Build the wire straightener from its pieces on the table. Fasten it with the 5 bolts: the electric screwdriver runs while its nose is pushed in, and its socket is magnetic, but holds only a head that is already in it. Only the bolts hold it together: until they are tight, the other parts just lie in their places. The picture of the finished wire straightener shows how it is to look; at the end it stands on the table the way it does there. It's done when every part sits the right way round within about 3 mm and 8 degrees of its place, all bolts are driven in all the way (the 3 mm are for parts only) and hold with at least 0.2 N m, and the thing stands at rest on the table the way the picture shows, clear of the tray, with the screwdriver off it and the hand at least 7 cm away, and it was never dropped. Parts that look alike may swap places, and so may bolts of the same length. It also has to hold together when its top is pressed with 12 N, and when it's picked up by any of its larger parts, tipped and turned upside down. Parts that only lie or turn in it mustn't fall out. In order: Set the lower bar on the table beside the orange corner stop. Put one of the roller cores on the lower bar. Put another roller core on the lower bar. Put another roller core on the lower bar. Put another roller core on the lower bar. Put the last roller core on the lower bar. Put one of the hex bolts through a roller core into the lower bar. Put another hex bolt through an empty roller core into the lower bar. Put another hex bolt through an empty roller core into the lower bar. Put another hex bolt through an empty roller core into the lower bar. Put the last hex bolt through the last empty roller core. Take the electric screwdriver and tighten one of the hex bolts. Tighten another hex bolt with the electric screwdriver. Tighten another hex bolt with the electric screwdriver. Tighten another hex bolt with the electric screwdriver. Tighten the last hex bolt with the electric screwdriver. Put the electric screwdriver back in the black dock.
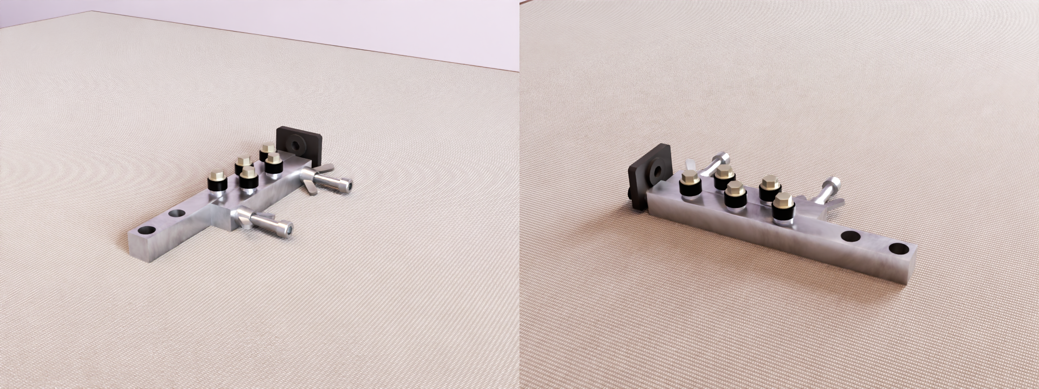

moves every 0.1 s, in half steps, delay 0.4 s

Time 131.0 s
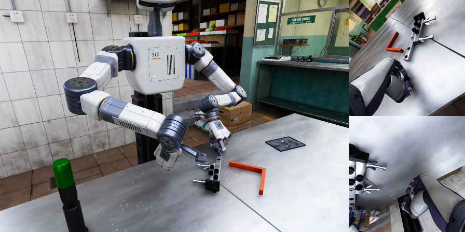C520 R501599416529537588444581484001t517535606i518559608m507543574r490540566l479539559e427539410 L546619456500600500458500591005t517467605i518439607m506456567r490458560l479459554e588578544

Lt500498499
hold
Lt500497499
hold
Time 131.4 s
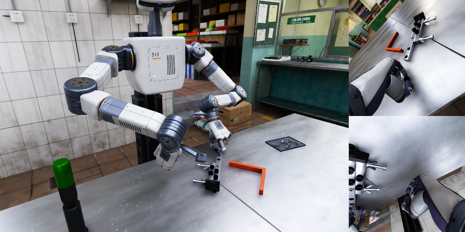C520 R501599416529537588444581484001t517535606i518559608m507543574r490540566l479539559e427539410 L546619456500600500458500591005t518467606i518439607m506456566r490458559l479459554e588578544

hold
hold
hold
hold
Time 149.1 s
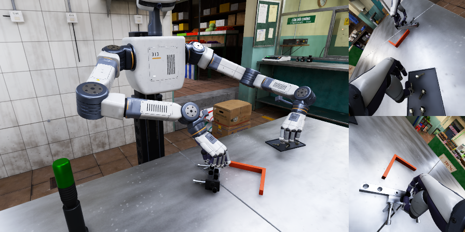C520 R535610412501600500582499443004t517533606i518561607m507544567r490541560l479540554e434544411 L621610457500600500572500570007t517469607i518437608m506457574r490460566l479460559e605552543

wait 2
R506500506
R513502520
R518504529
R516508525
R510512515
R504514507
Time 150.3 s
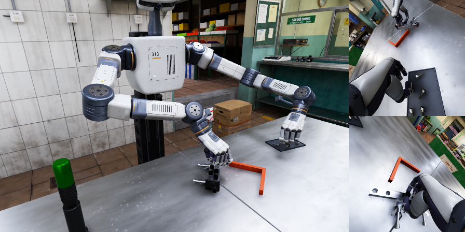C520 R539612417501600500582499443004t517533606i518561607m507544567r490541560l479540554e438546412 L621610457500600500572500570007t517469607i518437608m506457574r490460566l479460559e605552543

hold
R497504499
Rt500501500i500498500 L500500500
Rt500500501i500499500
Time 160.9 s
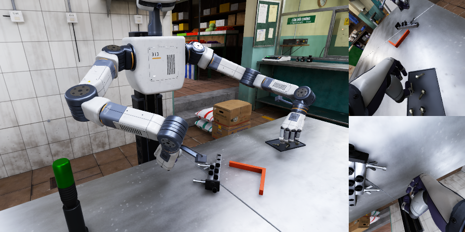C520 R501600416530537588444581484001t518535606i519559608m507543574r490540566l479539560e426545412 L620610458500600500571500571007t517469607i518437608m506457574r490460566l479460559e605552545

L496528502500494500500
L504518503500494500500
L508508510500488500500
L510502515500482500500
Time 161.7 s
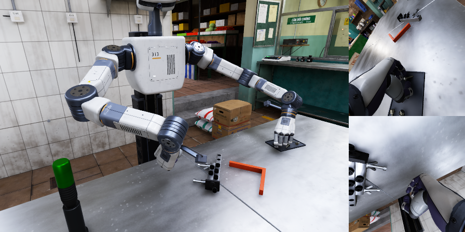C520 R501600416530537588444581484001t518535606i519559608m507543574r490540566l479539560e427546412 L617617464501600500555499584007t517469607i518437608m506457574r490460566l479460559e605554556

L499500510498486501500
L498500501500492500500
L497500495
L497498490500500500500
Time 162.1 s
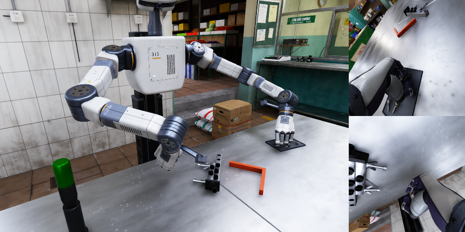C520 R501600416530537588444581484001t518535606i519559608m507543574r490540566l479539560e427546412 L618617467501600500543499591007t517469607i518437608m506457574r490460566l479460559e605552562

L498500496
L500500500
hold
hold
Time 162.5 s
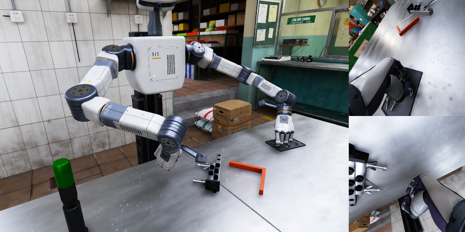C520 R501600416530537588444581484001t518535606i519559608m507543574r490540566l479539560e427546412 L618617466501600500539500592007t517469607i518437608m506457574r490460566l479460559e605552563

hold
L502504499
L503506501
L503508501
L503506501
L500506500
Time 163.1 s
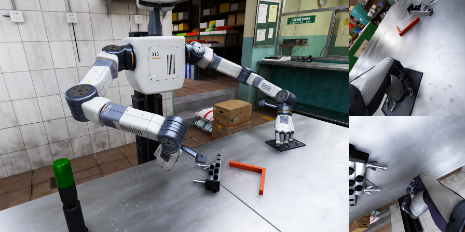C520 R501600416529537588444581484001t518535606i519559608m507543574r490540566l479539560e427546412 L618617466501600500539500592007t517469607i518437608m506457574r490460566l479460559e605552563

L500500500
hold
hold
hold
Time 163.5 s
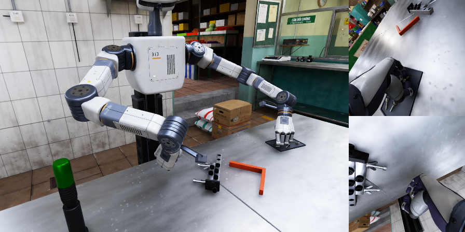C520 R501600416530537588444581484001t518535606i519559608m507543574r490540566l479539560e427546412 L618618466501600500539500592007t517469607i518437608m506457574r490460566l479460559e605552562

Li499500500
hold
Lt501499500i500501500
Lt501497499i501503499m500500499r500500499l500500499
Lt501495498i501505498m500500497r500500497l500500498
Lt500494497i501506497m500500497l501500497
Lt500495498m500500497r500500497
Li500503499m500500497r500500497l501499498
Lt500498500m500500497r500500497l500500498
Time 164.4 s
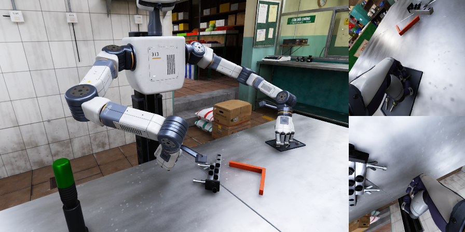C520 R501600416529537588444581484001t518535606i519559608m507543574r490540566l479539560e427546412 L618618466501600500539500592003t518466606i519440607m506457573r490460565l479460558e605552562

Lt500498500i500502500m500500497r500500497l500500498
Lt500497500i500503500m500500497r500499497l500500498
Lt500497499m500500497r500499497l500499498
Li500504499m500500497l500499498
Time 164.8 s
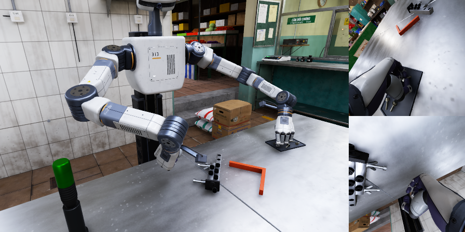C520 R501600416529537588444581484001t518535606i519559608m507543574r490540566l479539560e427546412 L618618466501600500539500592000t518462604i519444605m506457568r490460561l479460555e605552562

Lt501496499i501505498m500499498r500499498l500499498
hold
Lt500496499m500499499r500499499l500499499
Lm500499499r500499499
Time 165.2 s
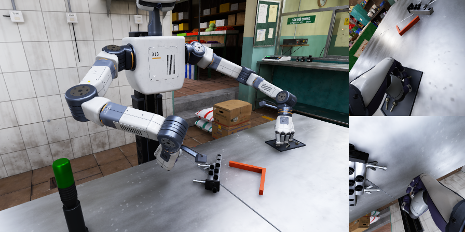C520 R501600416530537588444581484001t518535606i519559608m507543574r490540566l479539560e427546412 L618618466501600500539500592000t518461604i519444606m506457565r490459558l479459553e605552562

hold
Lr499499499
hold
hold
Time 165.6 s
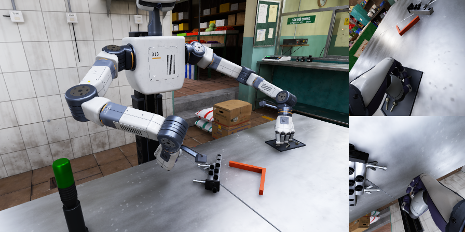C520 R501600416530537588444581484001t518535606i519559608m507543574r490540566l479539560e427546412 L618618466501600500539500592000t518461605i519444607m506456563r490458556l478458551e605552562

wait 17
Li501505497
hold
hold
hold
hold
hold
Lt501497499
hold
hold
hold
hold
hold
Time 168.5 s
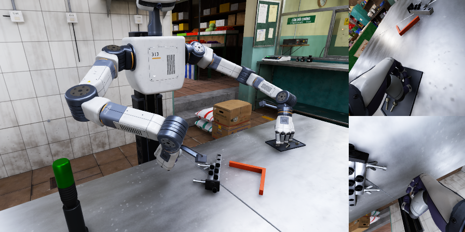C520 R501600416530537588444581484001t518535606i519559608m507543574r490540566l479539560e427546412 L618618466501600500539500592000t518461605i519444607m506455563r490457556l478458551e605552562

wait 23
Lt500497500
Li501506497
hold
hold
hold
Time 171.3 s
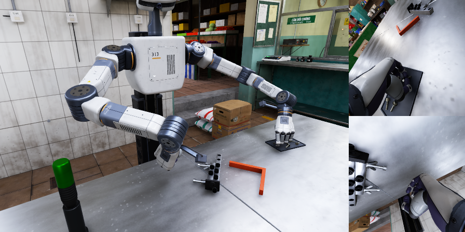C520 R501600416530537588444581484001t518535606i519559608m507543574r490540566l479539560e427546412 L618618466501600500539500592000t518461605i519445607m506455563r490457556l478458551e605552562

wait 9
L497488499i501505497
L496460497i501504497
L488434486499508498500
L467424470499520498500t500497499
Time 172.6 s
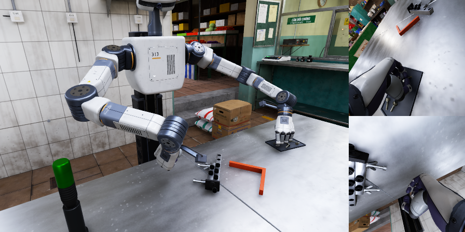C520 R501600416530537588444581484001t518535606i519559608m507543574r490540566l479539560e427546412 L618618466501600500539500592000t518461606i519445607m506455563r490457556l478458551e605552562

L445432457498530496500t500498499
L430444447497532495500
L421456441496532493500
L416464434493532492500
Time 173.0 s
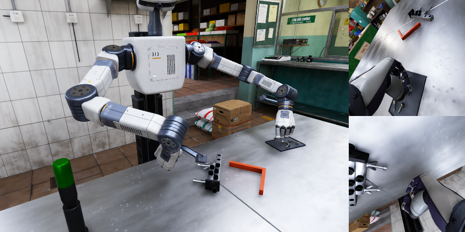C520 R501599417529538588444581484001t518535606i519559608m507543574r490540566l479539560e427546412 L615606463501600500545500589000t518461606i519445607m506455563r490457556l478458551e606549561

L419472435490532490500e495510437
L423478435487532489500
L423482435484532488500
L419490435482530487500i500503498
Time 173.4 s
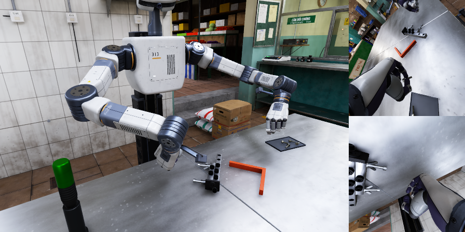C520 R501600416529537588444581484001t518535606i519559608m507543574r490540566l479539560e427546412 L599596451506600495565500576000t518461606i519445607m506455563r490457556l478458551e606551550

L417496436479530487500
L414496435476530486500
L417496436473530485500t501497499i501504498e478514448
L418498438470530487500
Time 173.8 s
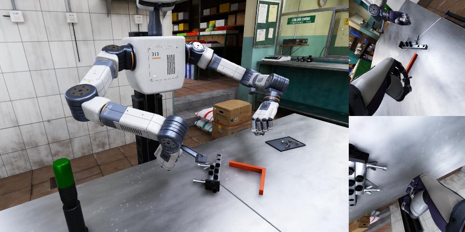C520 R501600416529537588444581484001t518535606i519559608m507543574r490540566l479539560e427545412 L582592437513598482581500559000t518461606i519445607m506455563r490457556l478458551e604554537

L420502441466530489500
L418508442464532488500t500497499
L420514441462530489500
L422520438457530492500
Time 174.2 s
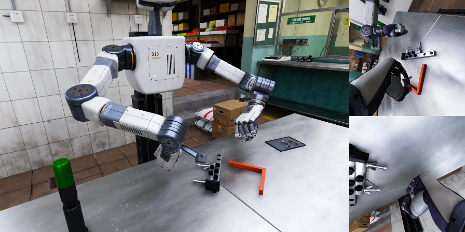C520 R501600416529537588444581484001t518535606i519559608m507543574r490540566l479539560e427545412 L564591422517590461592500539000t518461606i519445607m506455563r490457556l478458551e599558526

L429524441455530493500
L433528448454530496500
L443532458456526499500
L456536470463522500500
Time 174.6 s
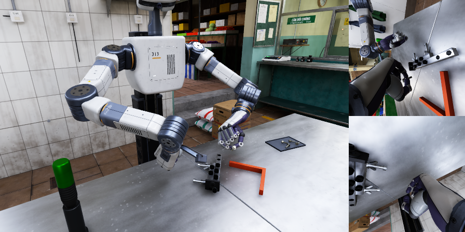C520 R501600416529537588444581484001t518535606i519559608m507543574r490540566l479539560e427545412 L547593408511574434599501517000t518461606i519445607m506455563r490457556l478458551e591565518

L471538480474514498500
L487536489487506501500
L496528497
L500514500
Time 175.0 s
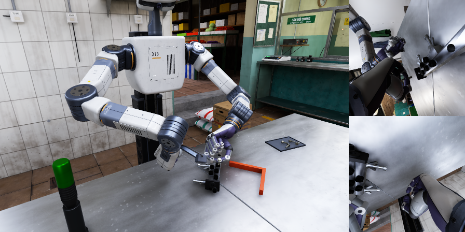C520 R501600416529538588444581484001t518535606i519559608m507543574r490540566l479539560e427545412 L534599398497551414600501497000t518461606i519445607m506455563r490457556l478458551e580574515

hold
Lt500497499
hold
hold
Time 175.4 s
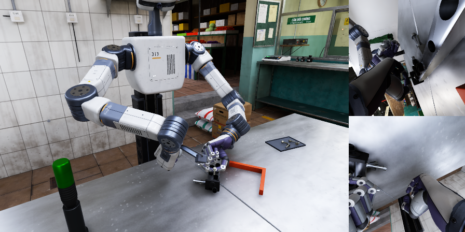C520 R501600416529537588444581484001t518535606i519559608m507543574r490540566l479539560e427545412 L532605396495546411600501494000t518461606i519445607m506455563r490457556l478458551e576578515

hold
hold
hold
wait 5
Lt500497499
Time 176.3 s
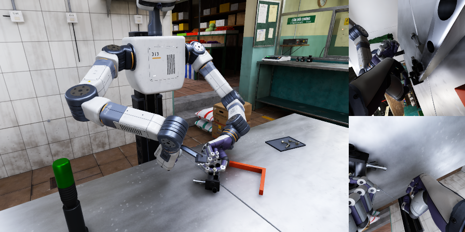C520 R501600416529537588444581484001t518535606i519559608m507543574r490540566l479539560e427545412 L532605396495546411600501494000t518461606i519445607m506455563r490457556l478458551e576578515

hold
hold
hold
Li500505497
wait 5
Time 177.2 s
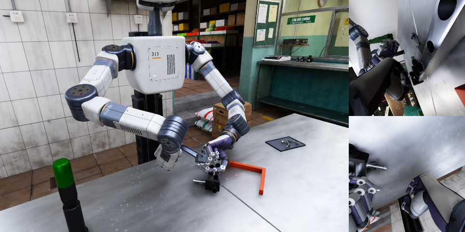C520 R501600416529537588444581484001t518535606i519559608m507543574r490540566l479539560e427545412 L532605396495546411600501494000t518461606i519445607m506455563r490457556l478458551e576578515

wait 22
L502500499
L505502497
L507504496
hold
hold
hold
hold
hold
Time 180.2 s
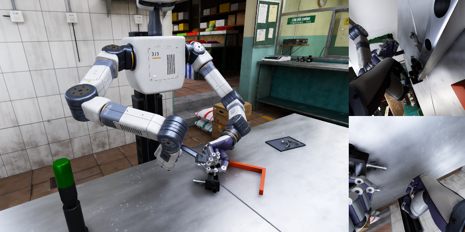C520 R501600416529537588444581484001t518535606i519559608m507543574r490540566l479539560e427545412 L533605396495546411600501494000t518461606i519445607m506455563r490457556l478458551e576578515

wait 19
L500500500502500499500
L501500502
L502502504504500498500
L503504505504500500500
L504504503504500500500
L504504503
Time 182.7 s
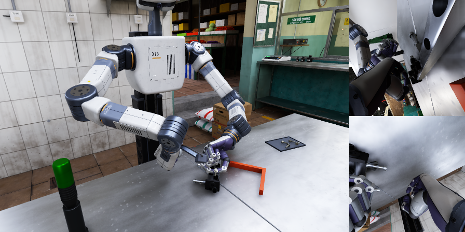C520 R501600416529537588444581484001t518535606i519559608m507543574r490540566l479539560e427545412 L533605396495546412600500494000t518461606i519445607m506455563r490457556l478458551e576578515

hold
L501504502
hold
Lt499497498
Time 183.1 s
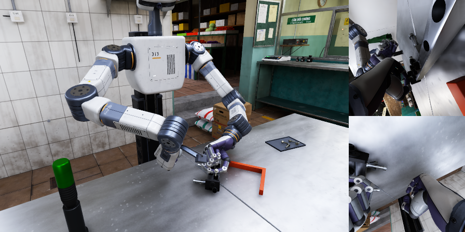C520 R501600416529537588444581484001t518535606i519559608m507543574r490540566l479539560e427545412 L534606397495549413600500494000t518461606i519445607m506455563r490457556l478458551e577577515

L500502500
hold
L500502500t500497499
L499500498
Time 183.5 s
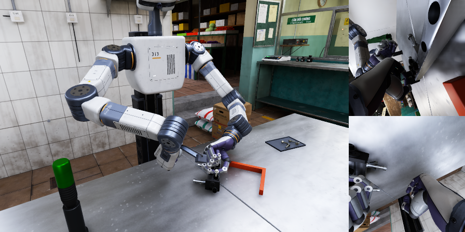C520 R501600416529537588444581484001t518535606i519559608m507543574r490540566l479539560e427545412 L534607397495549413600500494000t518461606i519445607m506455563r490457556l478458551e577577515

hold
L499500498
L501502497
L500502496498500501500
